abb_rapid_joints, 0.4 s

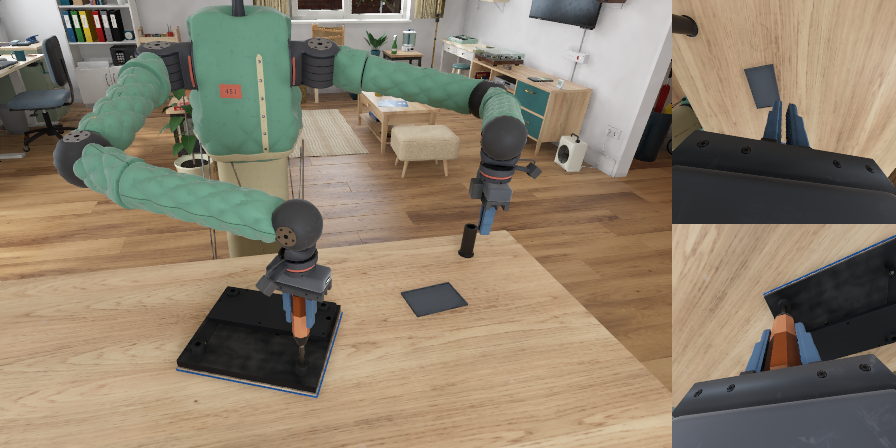R joints 81 13 -87 71 -99 88 -90, 906 76 177, 0 0 -100, -53 -85 0, 32. L joints 72 65 -68 96 83 -97 105, 784 506 263, 0 0 -100, 97 -26 0, 8. Torso joints 704. Base. Camera 1530 20 758, -84 17 -51, 19 98 1
T_ROB_R: MoveAbsJ [81.4,13.3,-87.1,71.2,-98.5,87.8,-89.8], vmax, fine, tool0;
T_ROB_R: g_MoveTo 31.7;
T_ROB_L: MoveAbsJ [72.0,64.5,-67.7,96.4,82.6,-96.5,104.8], vmax, fine, tool0;
T_ROB_L: g_MoveTo 7.8;
Set_torso [703.7];
Set_base [0.0,0.0,0.0];

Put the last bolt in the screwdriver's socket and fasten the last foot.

T_ROB_R: MoveAbsJ [81.5,13.4,-87.1,71.5,-98.5,87.8,-89.6], vmax, fine, tool0;
T_ROB_R: g_MoveTo 0.5;
T_ROB_L: g_MoveTo 8.9;
Set_base [0.0,0.1,0.0];
